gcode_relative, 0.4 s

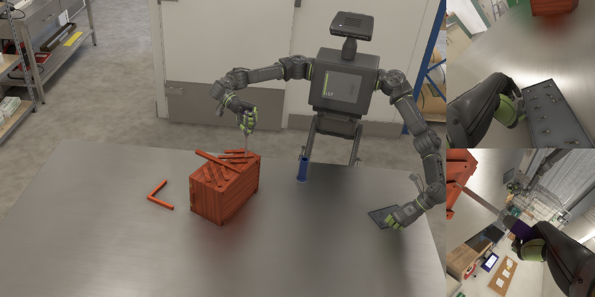R 660 -272 1141, 89 40 -21, -43 89 -16, 0, tips 36 63 103, 19 35 71, 6 34 70, -9 31 65, -21 38 54. L 579 319 783, -20 -21 -96, -72 69 0, 0, tips 18 -36 106, 18 -59 108, 6 -44 74, -10 -40 66, -22 -39 59. Base. Camera 1996 96 2090, -76 -27 -60, -34 94 1

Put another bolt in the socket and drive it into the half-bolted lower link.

T1 G91 G1 X5.9 Y1.7 Z-2.9
T2 G91 G1 X0.0 Y0.0 Z0.0 A0.0 B0.0 C0.0 S0.7
